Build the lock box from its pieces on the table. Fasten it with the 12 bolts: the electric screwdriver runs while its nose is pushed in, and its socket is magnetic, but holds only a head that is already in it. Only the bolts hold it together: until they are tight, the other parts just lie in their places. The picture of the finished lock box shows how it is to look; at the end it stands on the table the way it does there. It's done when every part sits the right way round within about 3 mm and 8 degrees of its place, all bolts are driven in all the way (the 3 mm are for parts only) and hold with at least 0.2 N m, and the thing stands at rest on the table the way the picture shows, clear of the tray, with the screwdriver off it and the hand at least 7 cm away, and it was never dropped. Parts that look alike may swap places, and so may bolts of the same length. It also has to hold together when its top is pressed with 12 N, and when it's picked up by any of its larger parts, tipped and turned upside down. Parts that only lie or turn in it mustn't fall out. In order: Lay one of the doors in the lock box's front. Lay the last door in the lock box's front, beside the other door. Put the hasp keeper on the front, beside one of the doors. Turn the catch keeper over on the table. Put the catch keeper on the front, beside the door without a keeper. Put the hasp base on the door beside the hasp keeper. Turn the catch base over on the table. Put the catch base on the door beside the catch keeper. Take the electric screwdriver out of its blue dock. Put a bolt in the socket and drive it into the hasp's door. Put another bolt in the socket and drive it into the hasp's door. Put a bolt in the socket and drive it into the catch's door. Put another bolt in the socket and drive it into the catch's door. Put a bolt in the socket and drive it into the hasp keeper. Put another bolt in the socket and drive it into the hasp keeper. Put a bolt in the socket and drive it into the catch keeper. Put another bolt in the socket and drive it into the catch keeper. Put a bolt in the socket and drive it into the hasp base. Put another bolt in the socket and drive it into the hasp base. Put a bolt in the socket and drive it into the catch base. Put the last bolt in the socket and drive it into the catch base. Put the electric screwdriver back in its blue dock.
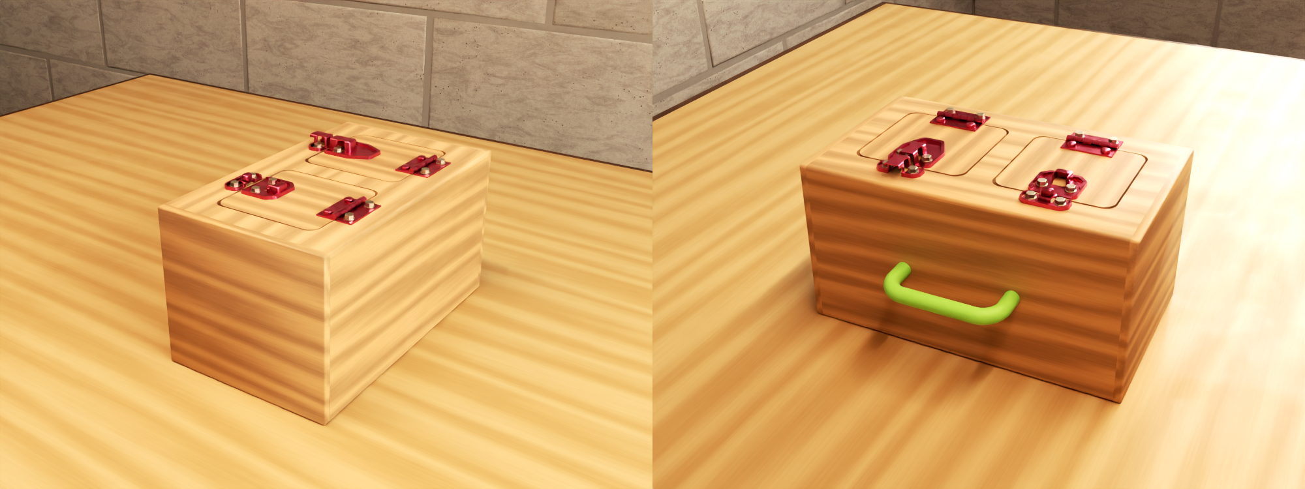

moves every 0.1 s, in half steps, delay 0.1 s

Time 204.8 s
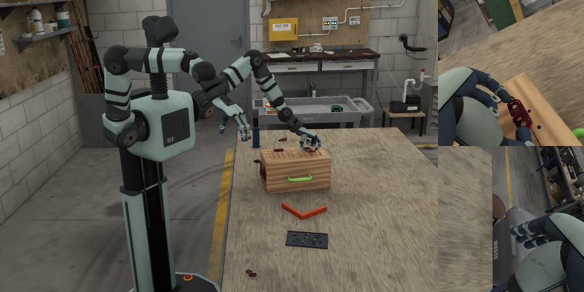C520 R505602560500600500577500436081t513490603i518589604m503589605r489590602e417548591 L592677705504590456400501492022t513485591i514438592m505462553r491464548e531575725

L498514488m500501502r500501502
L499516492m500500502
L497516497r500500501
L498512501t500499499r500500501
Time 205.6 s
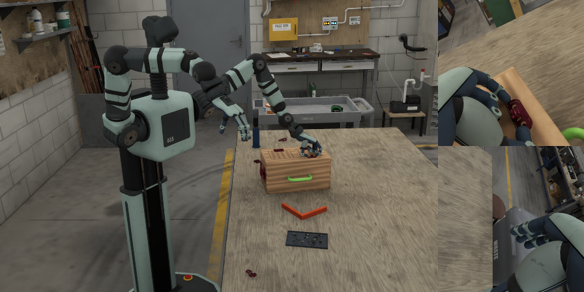C520 R505602560500600500577500436081t513490603i518589604m503589605r489590602e417548591 L593682703504590457400501492022t514485591i514438591m505463557r491465550e534579725

hold
hold
hold
hold
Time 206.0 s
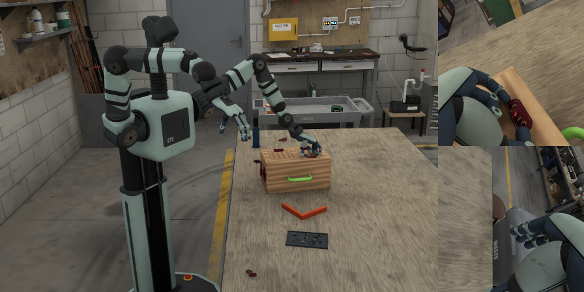C520 R505602560500600500577500436081t513490603i518589604m503589605r489590602e417548591 L593682703504590457400501492022t513485591i514438591m505463557r491465551e534579725

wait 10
L498498501500504500500
hold
hold
hold
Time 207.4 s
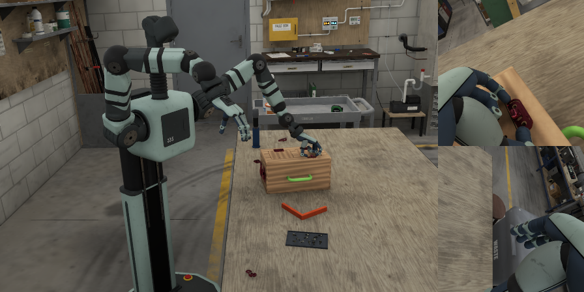C520 R505602560500600500577500436081t513490603i518589604m503589605r489590602e417548591 L593682704503590456400500493022t513485591i514438591m505463557r491465551e534579725

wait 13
Li500501500
Lt500499500i500501500
Lt500501500i500499500
hold
Lt500502500i500498500
Lt500503500i500497500m500500501r500500501
Lt498504500i499496500
hold
hold
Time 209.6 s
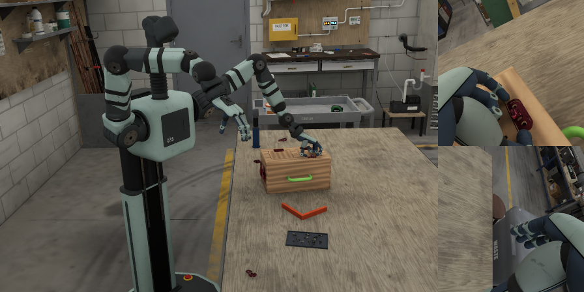C520 R505602560500600500577500436081t513490603i518589604m503589605r489590602e417548591 L593682704503590456400500493027t513488591i513434591m505463558r491465552e534579725

Lt500502500
Lt500501500
Lt501500500m500500501r500501501
hold
Lt501499500m500500502
Lr500500501
L497496499m500500502r500500501
L498488501t500501500i500498500r500500502
L497480505
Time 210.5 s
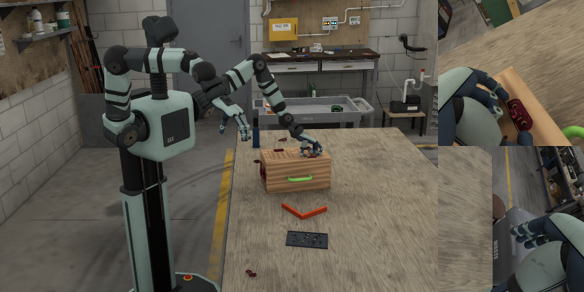C520 R505602560500600500577500436081t513490603i518589604m503589605r489590602e417548591 L593682704503590456400500493029t513489591i513433591m505463561r491466554e534579725

L497474511m500500501
L496470514
L496470514
L496476512
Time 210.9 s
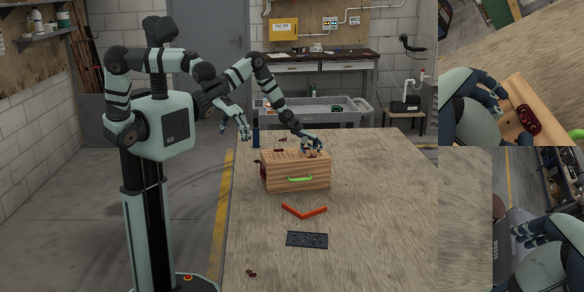C520 R505602560500600500577500436081t513490603i518589604m503589605r489590602e417548591 L593676706503590457400501493031t513490591i513431591m505463562r491466555e531574725

L495484510
hold
hold
hold
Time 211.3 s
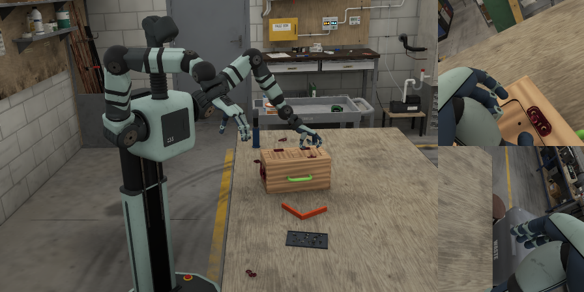C520 R505602560500600500577500436081t513490603i518589604m503589605r489590602e417548591 L592674708503590456400501493031t513490591i513431591m505463562r491466555e530573725

hold
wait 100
L497492499
L496486499
L496480499
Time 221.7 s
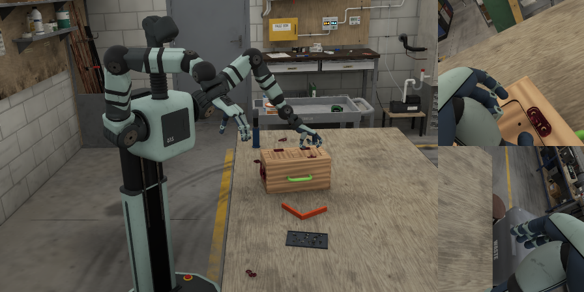C520 R505602560500600500577500436081t513490603i518589604m503589605r489590602e417548591 L592673707503590456400500493031t513490591i513431591m505463562r491466555e530573725

L498478501
L500478500
L500480500
L498488501
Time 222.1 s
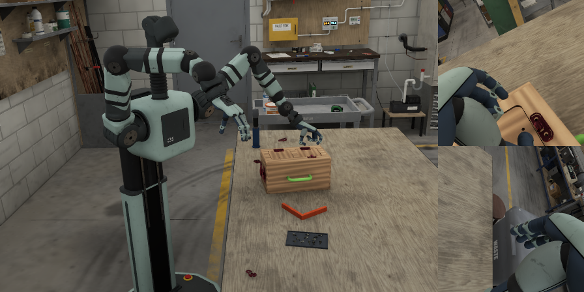C520 R505602560500600500577500436081t513490603i518589604m503589605r489590602e417548591 L593669707503590456400501493031t513490591i513431591m505463562r491466555e528570724

hold
hold
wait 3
B501497500
B503490500
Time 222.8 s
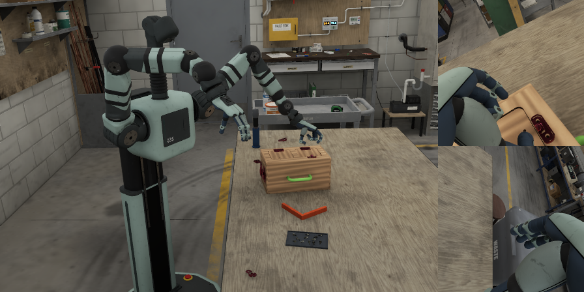C520 R505602560500600500577500436081t513490603i518589604m503589605r489590602e417548591 L593669707503590456400500493031t513490591i513431591m505463562r491466555e527569724

B506480500
B509471500
B512463500
B514456499
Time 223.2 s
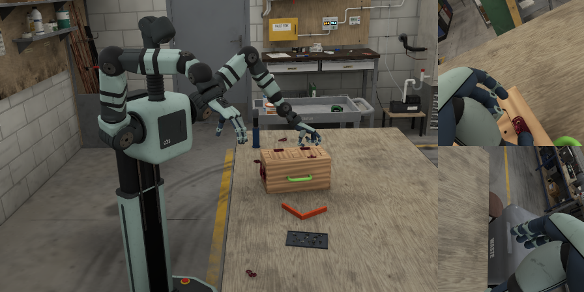C520 R502602551500600500577500436081t513490603i518589604m503589605r489590602e414548584 L589669699503590456400500493031t513490591i513431591m505463562r491466555e524569716

B516450499
B518444500
B519439500
B520437500
